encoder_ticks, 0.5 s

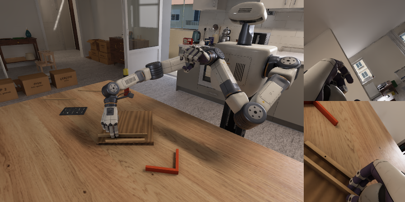R joints 75 28 -75 34 107 -61 -56, 739 -270 36, -2 2 -100, 63 77 0, 1, tips 15 38 125, 23 55 125, 6 54 126, -10 43 56, -21 42 51. L joints 62 -2 -61 124 -29 -101 51, 507 -74 382, 86 -9 -50, -51 0 -86, 20, tips 17 -22 107, 17 -71 107, 6 -44 74, -10 -40 66, -22 -39 59. Torso joints 604. Base. Camera 1117 369 564, -63 -64 -43, -72 70 1
2904,2370,1195,2430,3270,1354,1413,1,15,38,125,23,55,125,6,54,126,-10,43,56,-21,42,51,2754,2029,1349,3455,1718,894,2633,20,17,-22,107,17,-71,107,6,-44,74,-10,-40,66,-22,-39,59,604,0,0,2048

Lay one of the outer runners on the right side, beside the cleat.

2901,2365,1198,2421,3270,1354,1406,0,15,52,120,22,49,122,6,47,123,-11,43,56,-21,42,51,2754,2029,1349,3454,1718,895,2634,20,17,-23,107,17,-71,107,6,-44,74,-10,-40,66,-21,-39,59,604,0,0,2048
